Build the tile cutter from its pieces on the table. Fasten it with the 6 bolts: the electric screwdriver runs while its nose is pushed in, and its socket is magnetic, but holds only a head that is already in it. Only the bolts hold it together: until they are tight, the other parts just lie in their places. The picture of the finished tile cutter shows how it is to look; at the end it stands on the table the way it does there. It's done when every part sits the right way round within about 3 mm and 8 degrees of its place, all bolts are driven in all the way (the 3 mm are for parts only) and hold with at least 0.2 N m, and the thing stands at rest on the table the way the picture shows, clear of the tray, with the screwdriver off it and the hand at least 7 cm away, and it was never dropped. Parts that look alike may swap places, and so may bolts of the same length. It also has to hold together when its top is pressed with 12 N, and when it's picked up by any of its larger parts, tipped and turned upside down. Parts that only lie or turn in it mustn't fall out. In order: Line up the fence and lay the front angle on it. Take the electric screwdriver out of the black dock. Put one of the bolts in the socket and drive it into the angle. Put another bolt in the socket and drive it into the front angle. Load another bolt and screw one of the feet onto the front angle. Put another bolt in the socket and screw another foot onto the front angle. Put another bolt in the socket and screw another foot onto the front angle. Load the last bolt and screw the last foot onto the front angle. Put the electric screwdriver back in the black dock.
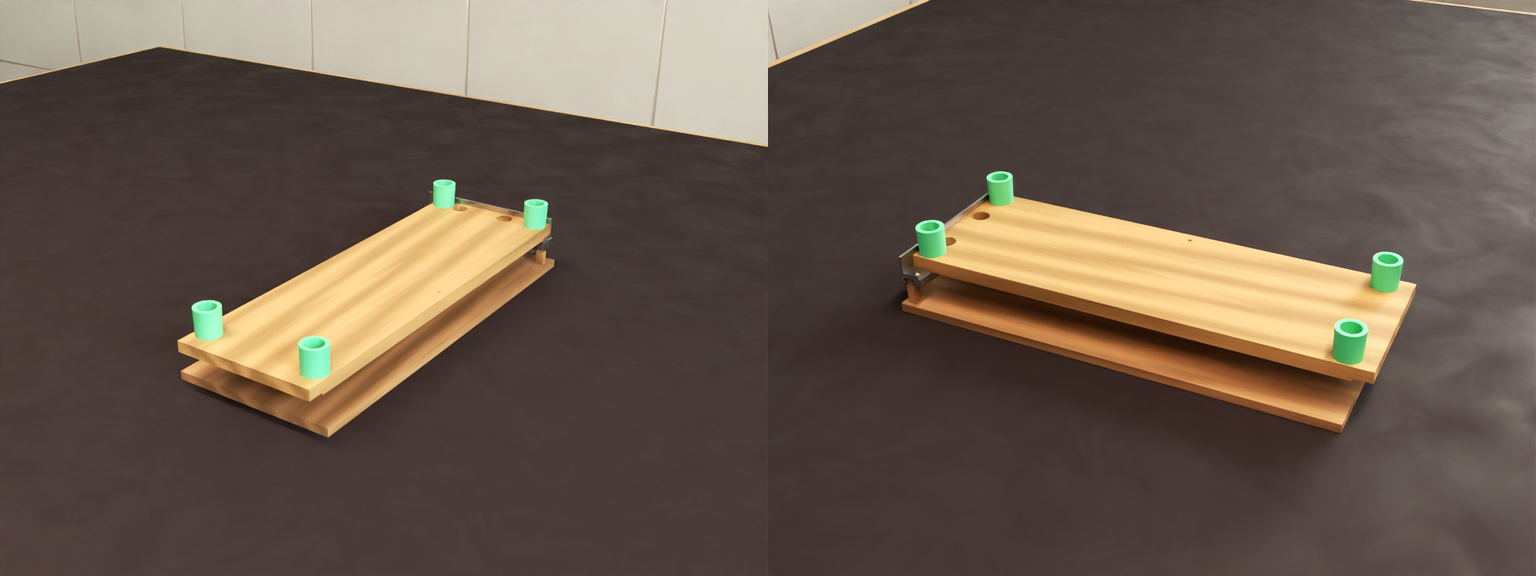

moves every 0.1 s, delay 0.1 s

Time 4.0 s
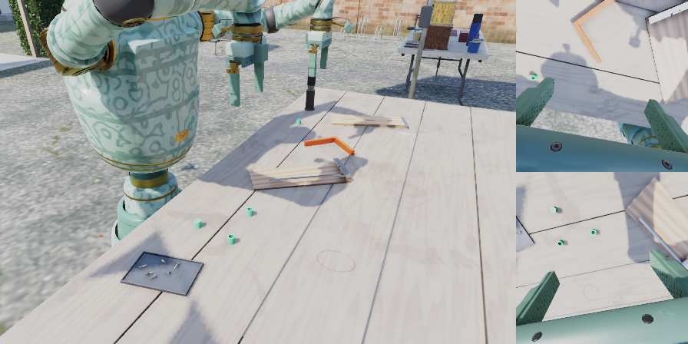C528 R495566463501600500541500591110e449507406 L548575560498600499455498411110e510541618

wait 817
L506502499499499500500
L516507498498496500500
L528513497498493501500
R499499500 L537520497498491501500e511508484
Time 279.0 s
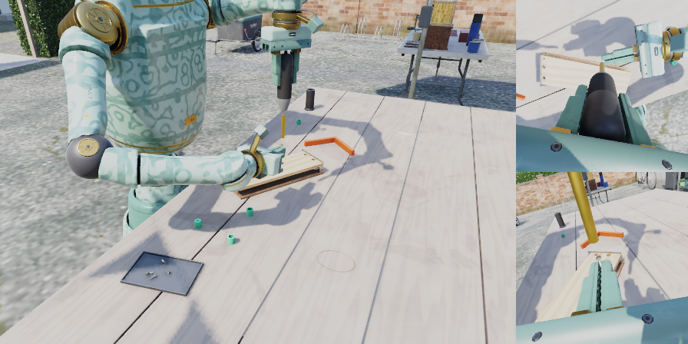C528 R515607475554516582584499445002e416582418 L515562476498600500411498454036e521515547

L499505499
R500500500 L499505499
R500499500 L499503500
L499501500
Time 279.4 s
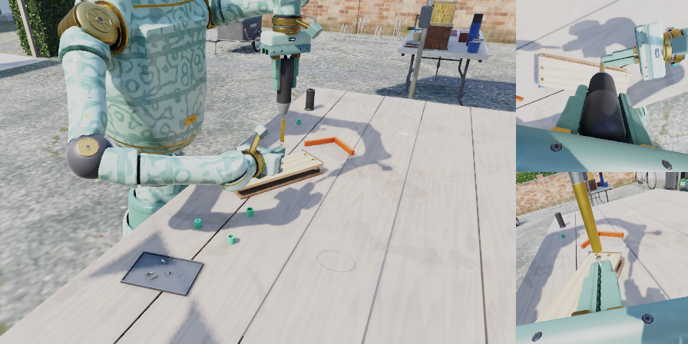C528 R515607475554516582584499445001e416582418 L515565475498600500411498454036e521517547

hold
hold
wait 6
L499499501
L499500500
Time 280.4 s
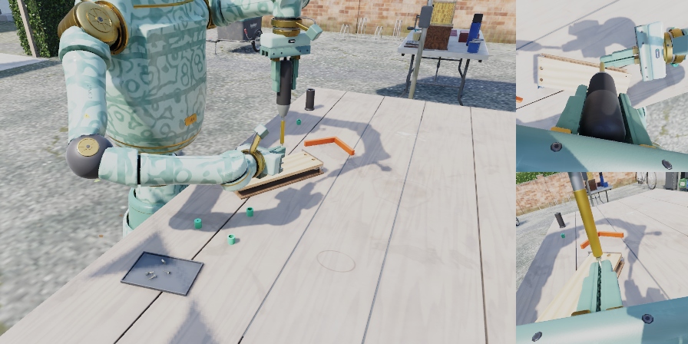C528 R516607475554516582584499445001e416582418 L515565475498600500411498454036e521517547

L499501500
L499502500
L499502501
L499503501
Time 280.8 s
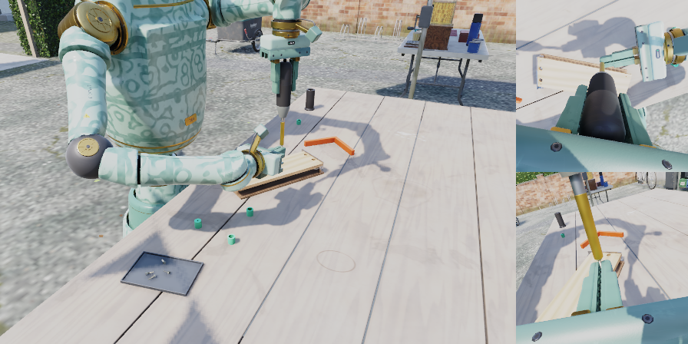C528 R515607475554517582584499445001e416582418 L515566475498600500411498454036e521518546

R499498501500500499500 L500504501
R500498501501500498500 L500504500
R500497501504500497500e498509509 L500505500
R500496501506500496500 L499505500
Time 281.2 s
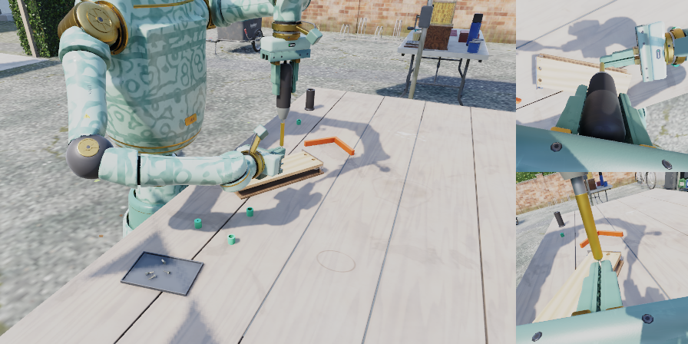C528 R516607475555516582583498445001e415582418 L515568475497600501411498454036e521519547

R500496502508500494500e497519519
R500497502509500493500
R500497502507500495500e499517518
R500497502504500497500
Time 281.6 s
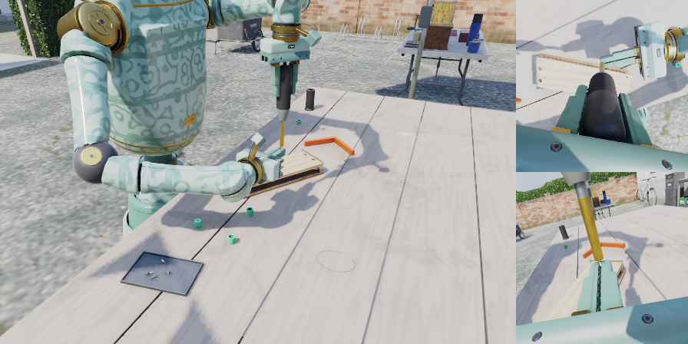C528 R516607476555504583583498445001e414589425 L515568475498600501412498453036e521519546

hold
L499499500
L499498500
L499498500
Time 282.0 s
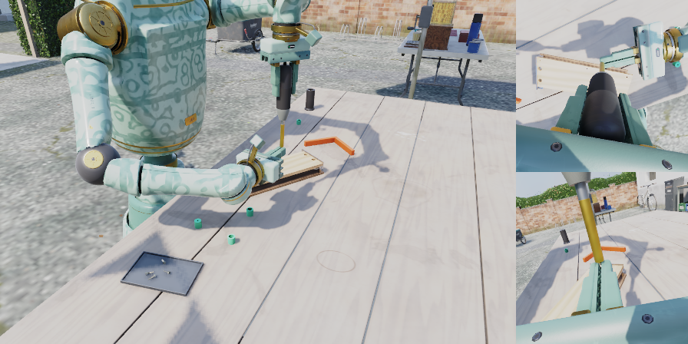C528 R516607476556501583583498444001e414591427 L515568475498600501411498453036e521519546

hold
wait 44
R500499501500500500514
hold
hold
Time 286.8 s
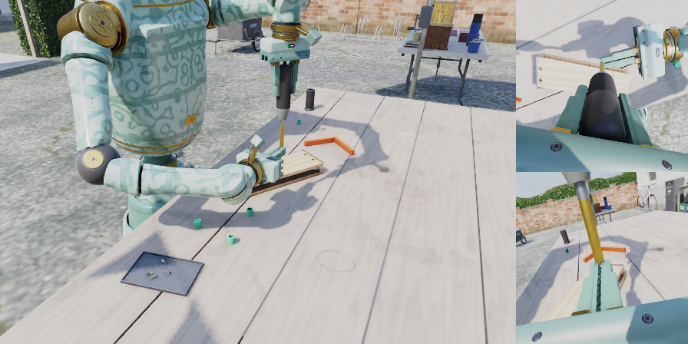C528 R516607476555501583583498445010e414591427 L515568475498600501411499454036e521519546

hold
R499500500 L500497501
Re500502504 L500493501
R499500499 L500489502e500497501
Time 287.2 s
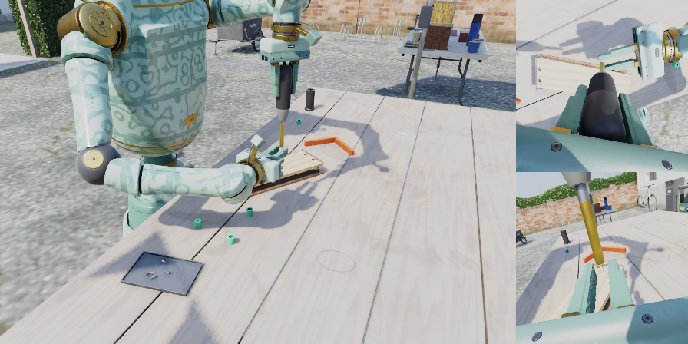C528 R516607476555501583583498445015e414591427 L515568475498600500411498454036e521519547

R497499496e497503503 L502487506
R495500493499500500503 L505490513
R496501497497499501500 L510497524
R500504505495499503493 L515506534
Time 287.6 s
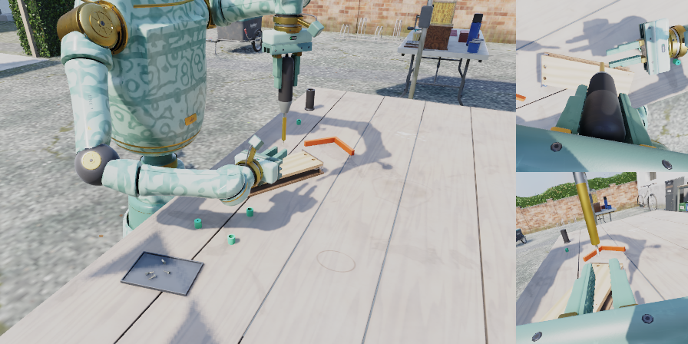C528 R515607474555502583583498445018e413592428 L516564479498600500411498454036e522517549

R508507520492498506500 L518512540
R515510531489498507500 L519514542
R519511537487497508500 L519515544
R519511538486497508496 L519514543e510516542
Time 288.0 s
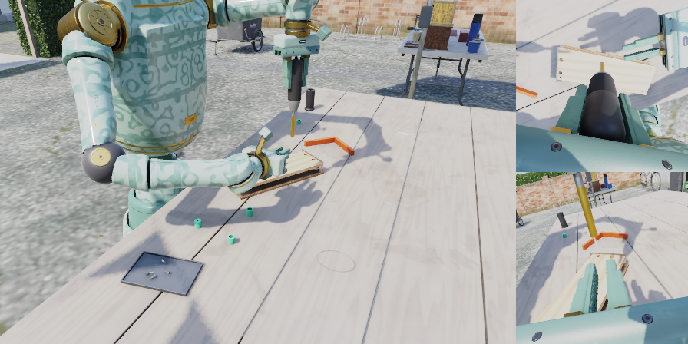C528 R519611483552517584585498448011e418590427 L524569495498600500411498454036e529521565

R520511539485497508500e537489505 L519514543
R520512539486498508495 L518514542
R519511538486498508500 L517514542
R516513535487498508500 L516516540
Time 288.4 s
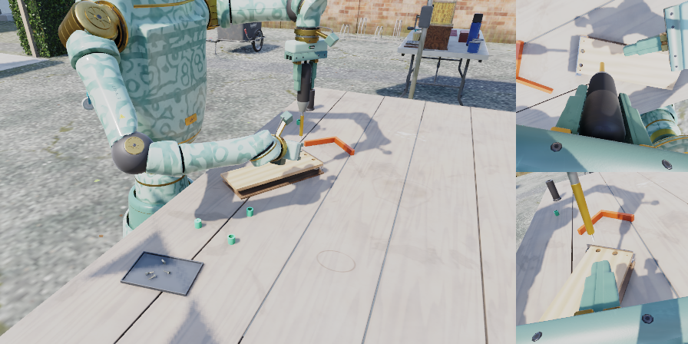C528 R527616499545539580588498452000e433586429 L532576513498600500411498454036e532527583

R514516527490498506500 L514518533500499500500
R510520519493498504500 L510520524
R504522510496499502500 L505522512
R501521503498500501500 L501522504
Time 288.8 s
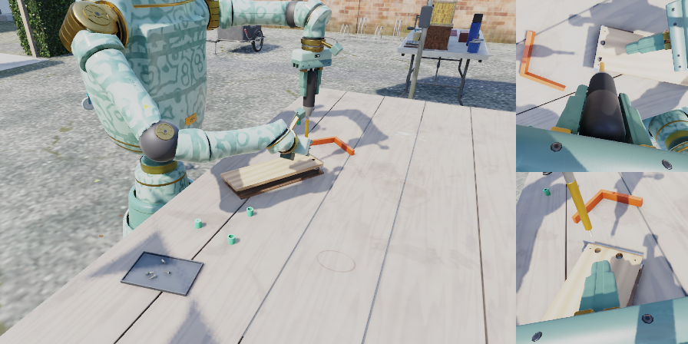C528 R533623510539553576589499455000e446582437 L537585526498600500412498453036e531533597

R499518500 L500518501
R499512500 L500511501
R499505500 L499504501
hold
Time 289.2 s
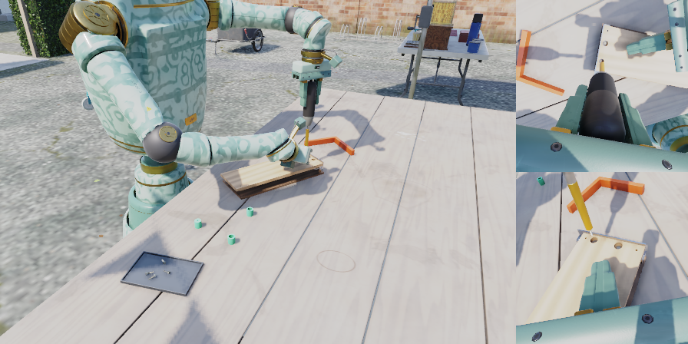C528 R533630510538554575589499455000e447585441 L538592526498600500412498453036e531538598

L499498500
hold
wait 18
R500501500
R500503500
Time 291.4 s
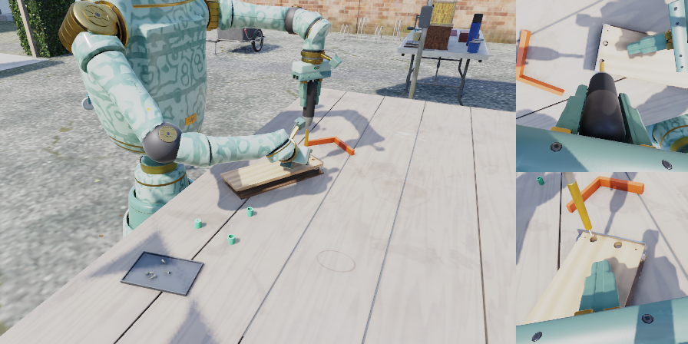C528 R533630510539554575589499455000e447585441 L538592526498600500412498453036e530539599

R499505500
R499506500
R500506500
R500506500
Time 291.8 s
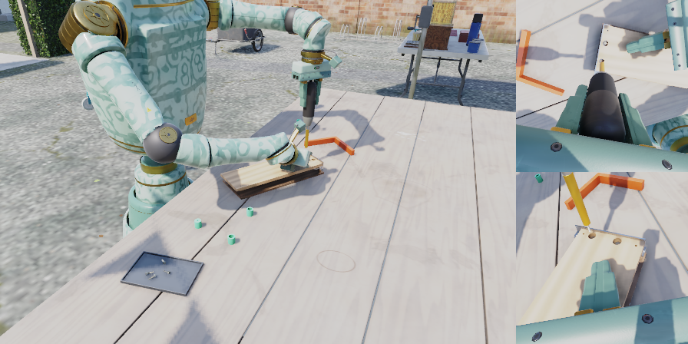C528 R533633510539554575589499455000e447586442 L538592526498600500412498453036e530539599

R500505500
hold
R499506500
hold
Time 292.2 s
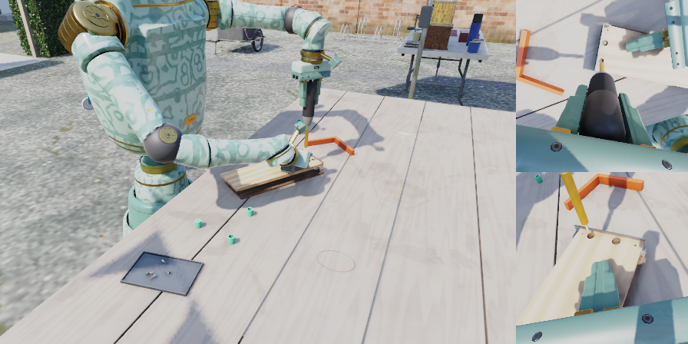C528 R533633510539553575589499455000e446586443 L538592526498600500412498453036e530539599

hold
hold
hold
hold
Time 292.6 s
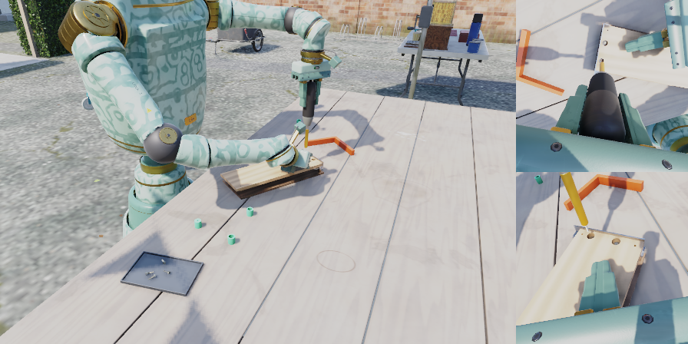C528 R533633510539552576589499455000e446586443 L538592526498600500412498453036e530539599

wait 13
L500501500
L501503500
L500505500
L500506500
L500505500501501500500
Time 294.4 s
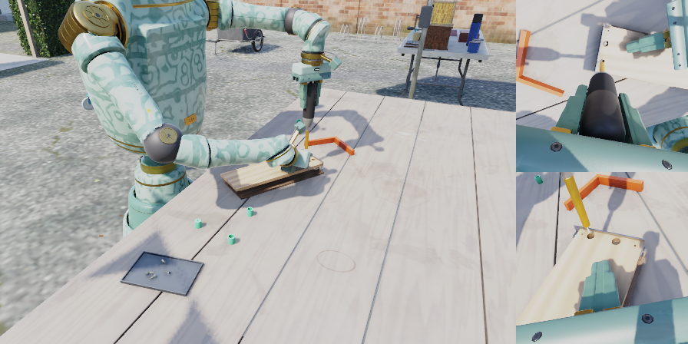C528 R533633510539552576589499455000e446586443 L538593526498600500412498453036e530540599

L500503500
L500501500500500500500
hold
hold
